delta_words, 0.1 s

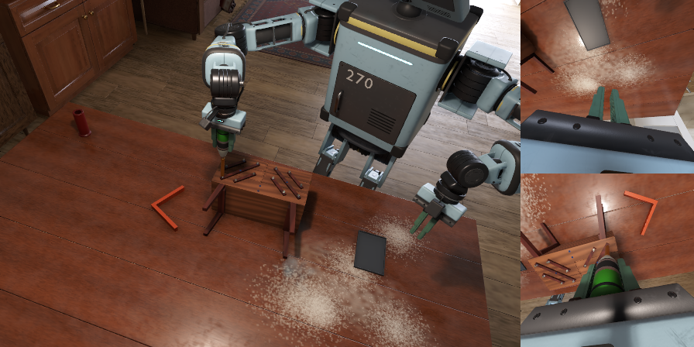R -39 725 791, 0 100 0, -96 0 29, 37. L 493 767 550, -25 94 -24, 68 -1 -74, 12. Base. Camera 1019, 7 73 69, 100 -9 0

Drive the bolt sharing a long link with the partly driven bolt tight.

R down 1 away 1 tipaway 1 close 37 L right 0 B500500500
